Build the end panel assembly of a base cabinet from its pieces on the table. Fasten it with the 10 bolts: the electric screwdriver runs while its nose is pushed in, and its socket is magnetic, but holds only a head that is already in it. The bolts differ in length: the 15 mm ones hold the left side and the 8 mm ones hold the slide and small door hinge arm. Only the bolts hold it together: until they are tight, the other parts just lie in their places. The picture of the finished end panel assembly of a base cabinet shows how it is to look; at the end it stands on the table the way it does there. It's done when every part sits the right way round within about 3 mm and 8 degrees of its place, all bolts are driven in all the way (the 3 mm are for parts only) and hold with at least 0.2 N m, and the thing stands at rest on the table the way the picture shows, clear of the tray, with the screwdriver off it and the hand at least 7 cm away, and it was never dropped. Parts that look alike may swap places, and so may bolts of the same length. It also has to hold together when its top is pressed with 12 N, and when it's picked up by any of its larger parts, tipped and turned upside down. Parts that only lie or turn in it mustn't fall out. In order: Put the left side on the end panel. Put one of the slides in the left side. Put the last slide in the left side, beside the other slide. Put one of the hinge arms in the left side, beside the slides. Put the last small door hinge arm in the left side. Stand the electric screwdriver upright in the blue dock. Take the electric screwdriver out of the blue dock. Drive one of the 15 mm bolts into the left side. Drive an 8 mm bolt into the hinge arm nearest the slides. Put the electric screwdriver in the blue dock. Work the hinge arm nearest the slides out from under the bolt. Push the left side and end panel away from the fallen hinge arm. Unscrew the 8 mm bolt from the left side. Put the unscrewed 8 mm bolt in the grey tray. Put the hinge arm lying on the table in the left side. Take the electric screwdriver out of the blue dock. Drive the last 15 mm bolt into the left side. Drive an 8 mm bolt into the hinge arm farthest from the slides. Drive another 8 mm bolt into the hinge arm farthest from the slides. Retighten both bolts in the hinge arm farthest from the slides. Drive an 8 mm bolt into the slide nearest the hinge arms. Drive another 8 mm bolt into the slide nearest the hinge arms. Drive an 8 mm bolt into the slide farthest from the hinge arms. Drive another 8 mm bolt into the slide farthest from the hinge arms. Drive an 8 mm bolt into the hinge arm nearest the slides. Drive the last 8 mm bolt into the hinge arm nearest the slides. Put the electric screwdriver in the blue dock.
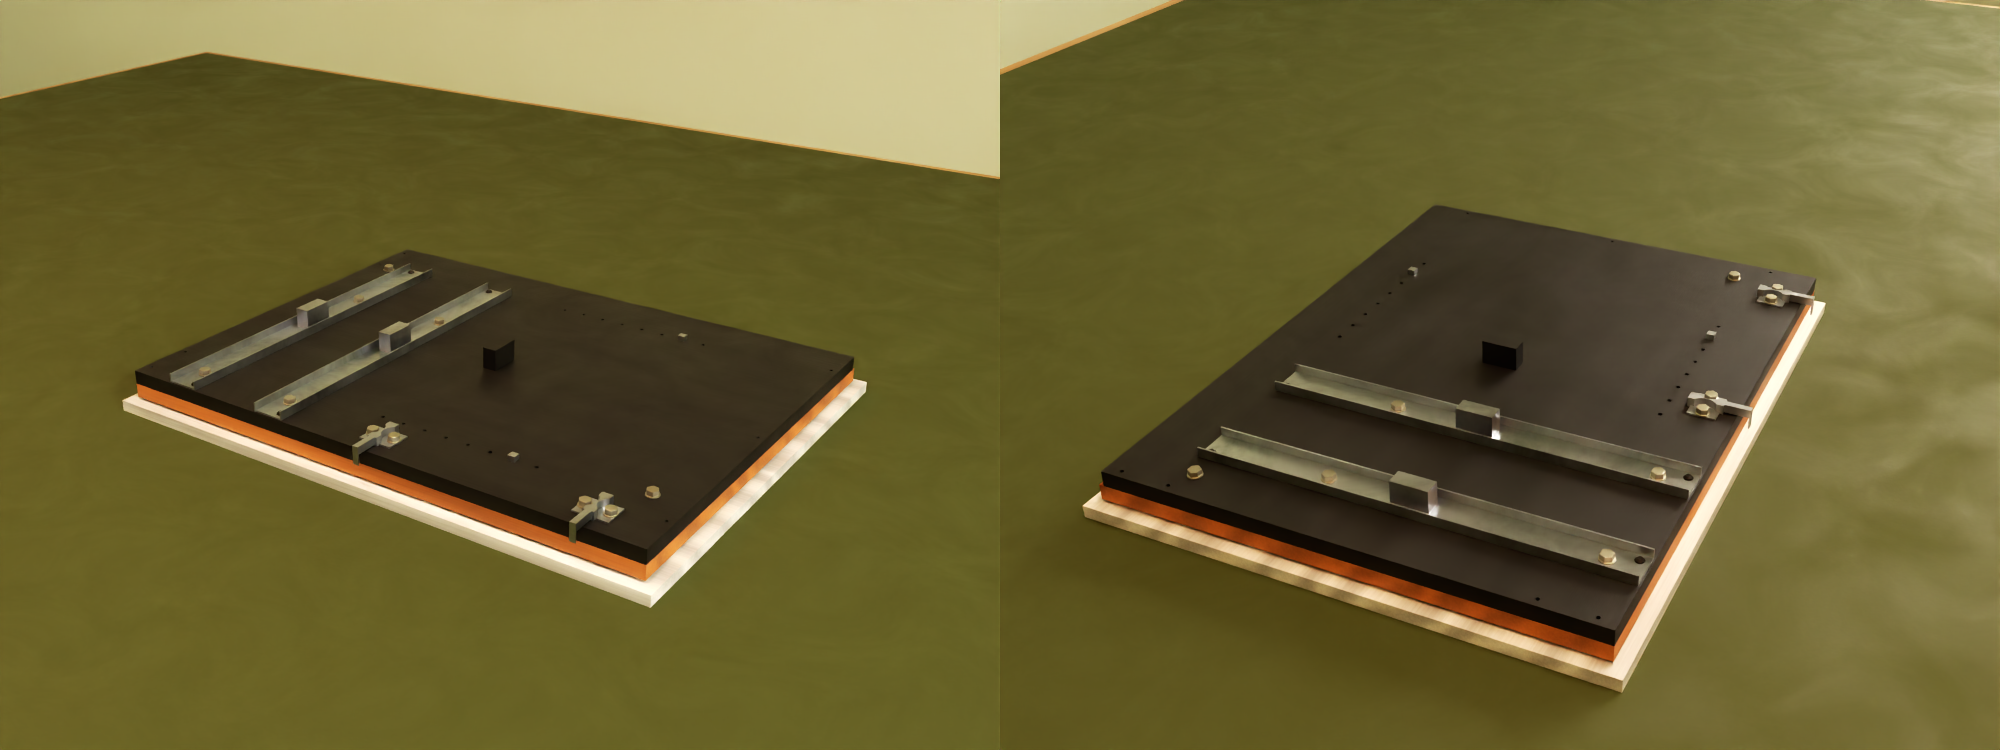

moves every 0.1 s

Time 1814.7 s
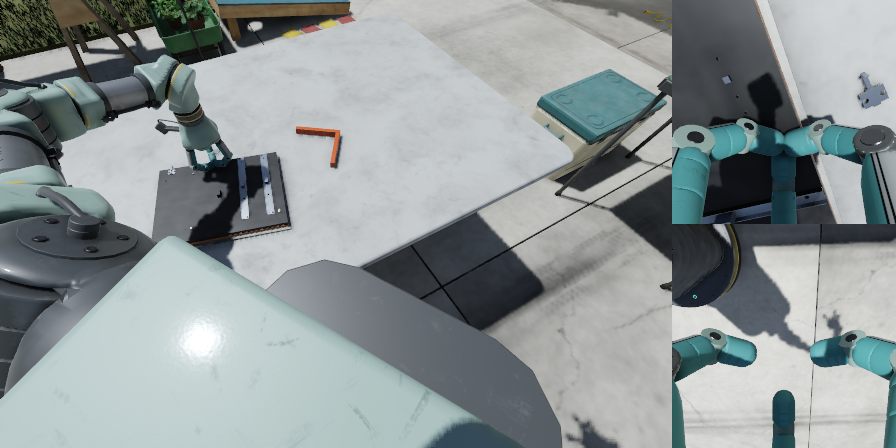C558 R619586269500600500600500493043t500470633i526515633m475514633e636522200 L419647387499600498453501588000t500508632i507496633m493496633e390566327 E530559

L500500498500428501500
L500500498500428501500
L500500498500428501500
L500499498500428501500
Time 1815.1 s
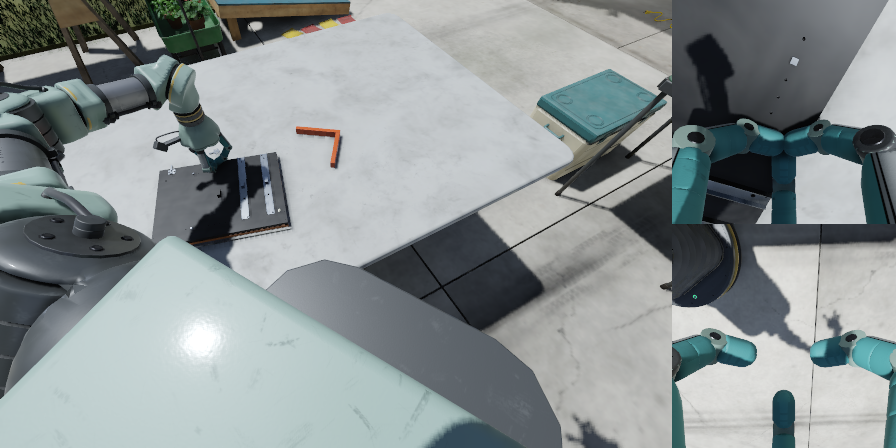C558 R619586269500600500600500493043t500470633i526515633m475514633e636522200 L419647387500600498405500532000t500508632i507496632m493496632e390567326 E530559

L500499498500428501500
L500499498500428501500
L500499498501429501500
L500499499501431501500t500496497i496503497m503504498
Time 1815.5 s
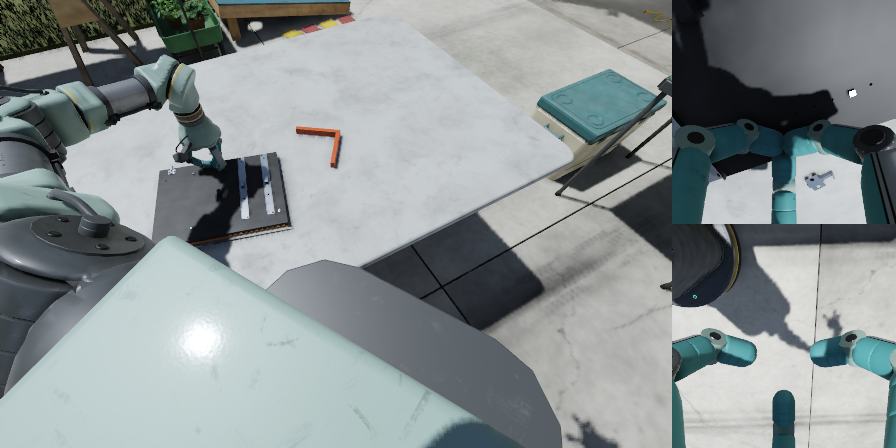C558 R619586269500600500600500493043t500470633i526515633m475514633e636522200 L419647387500600498409499459000t500508632i507496632m493496632e390569326 E530559

L500500499501440501500
L501500499500453500500
L501500499500469500500
L500500499500482500500
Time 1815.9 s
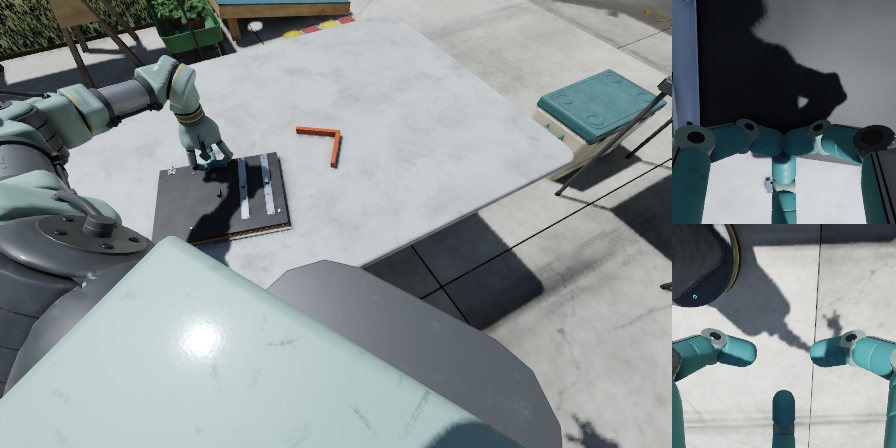C558 R619586269500600500600500493043t500470633i526515633m475514633e636522201 L419647387500600498444499417000t500508632i507496632m493496632e390570326 E530559

hold
hold
hold
hold
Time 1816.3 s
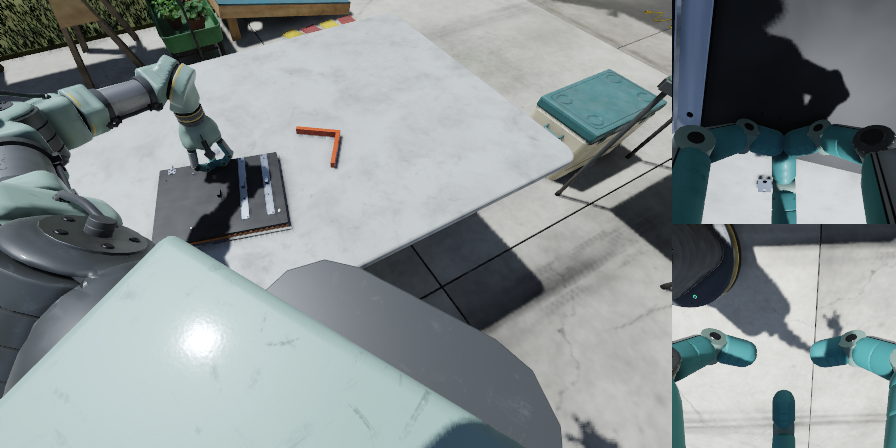C558 R619586269500600500600500493043t500470633i526515633m475514633e636522201 L419647387500600498450499413000t500508632i507496632m493496632e390570326 E530559

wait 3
Lt500498498i498501498m502502499
Lt500499500i499500500m501500500
Lt500501500i501499500m499499500
Lt500503500i503499500m497499500
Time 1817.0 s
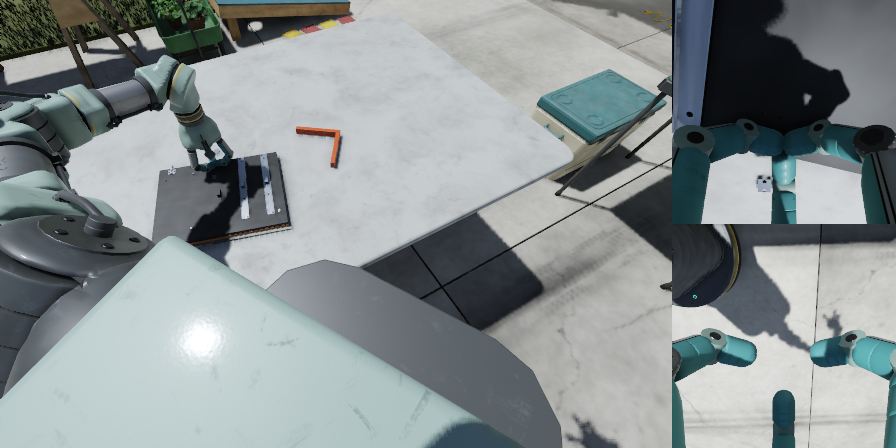C558 R619586269500600500600500493043t500470633i526515633m475514633e636522201 L419647387500600498450499413001t500508632i507495632m493496633e390570326 E530559

Lt500505500i504498500m496498500
L501499499t500507500i506497500m494497500
Lt500505500
Li503498500
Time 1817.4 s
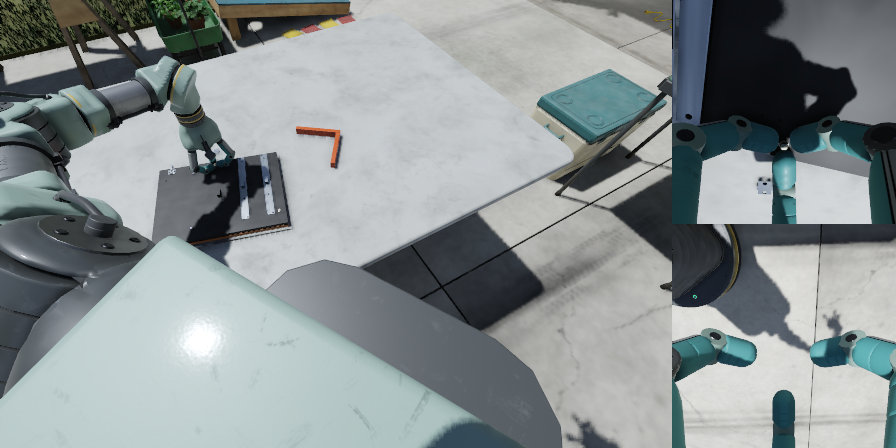C558 R619586269500600500600500493043t500470633i526515633m475514633e636522200 L419647387500600498450498413012t500515632i513493632m488493632e390570325 E530559

hold
hold
L499498499500504500500
L499498499500510500500
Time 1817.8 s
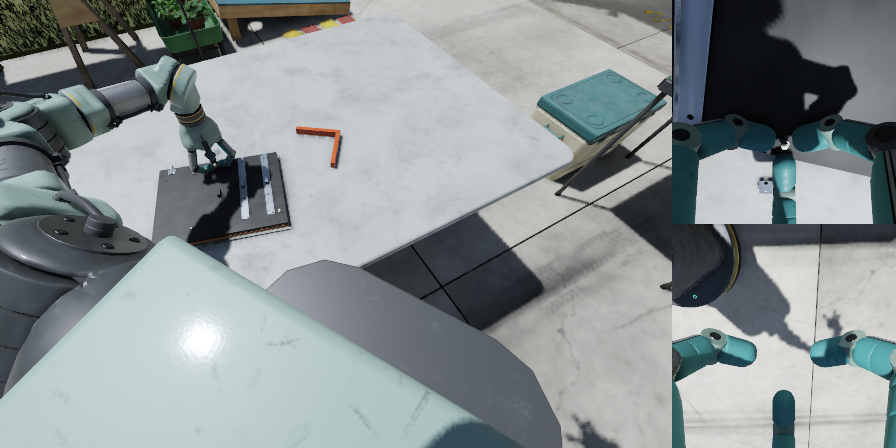C558 R619586269500600500600500493043t500470633i526515633m475514633e636522200 L419647387500600498448499414015t500516632i514492632m486492632e390570326 E530559

L499498499500522499500
L500498499500538499500
L500499499500552499500
L500499499500562499500
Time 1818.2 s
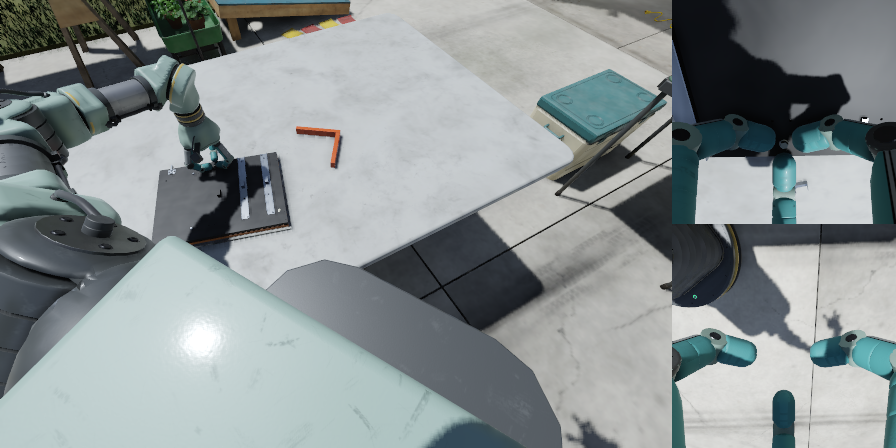C558 R619586269500600500600500493043t500470633i526515633m475514633e636522200 L419647387500600498420499440015t500516632i514492632m486492632e390569326 E530559

L500499499500568499500
L500498499500570499500
L500498498500572499500
L500499498500572500500
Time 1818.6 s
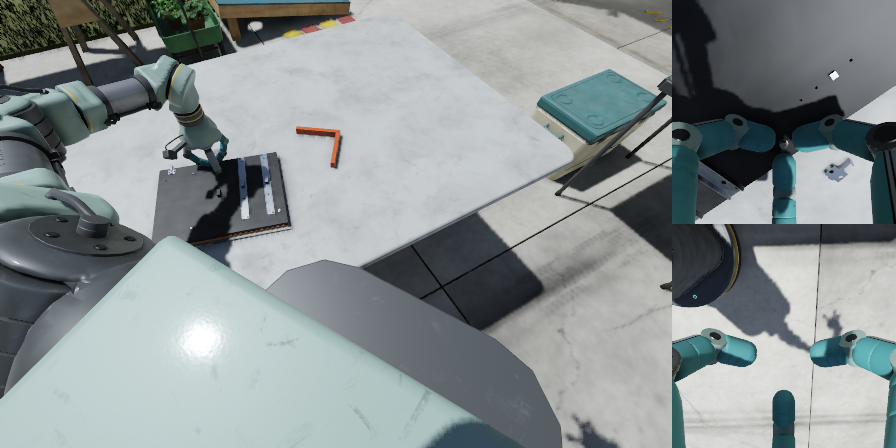C558 R619586269500600500600500493043t500470633i526515633m475514633e636522200 L419647387500600498400500499015t500516632i514492632m486492632e390568326 E530559

L500499499500572500500
L501499499500572499500
L501498499500572499500
L501498499500572499500
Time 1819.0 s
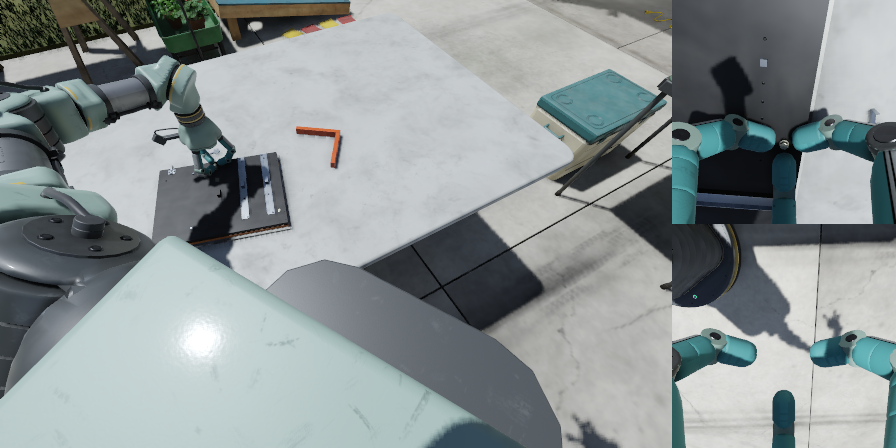C558 R619586269500600500600500493043t500470633i526515633m475514633e636522200 L419647386499600498433501574015t500516632i514492632m486492632e390567327 E530559

L500498499500572499500
L500498499500572499500
L499499499500572499500
L500498499500572499500
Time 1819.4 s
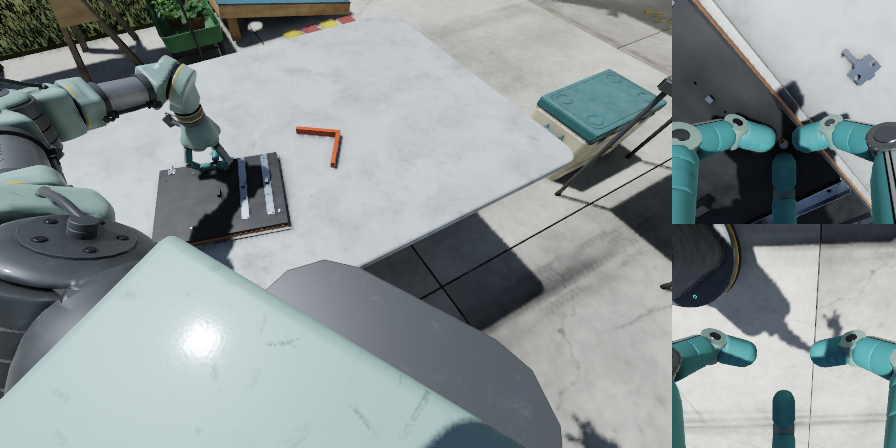C558 R619586269500600500600500493043t500470633i526515633m475514633e636522200 L419647387499600498501502600015t500516632i514492632m486492632e390566327 E530559

L500498499500572500500
L500498498500572500500
L500498499500573499500
L499498498500572499500
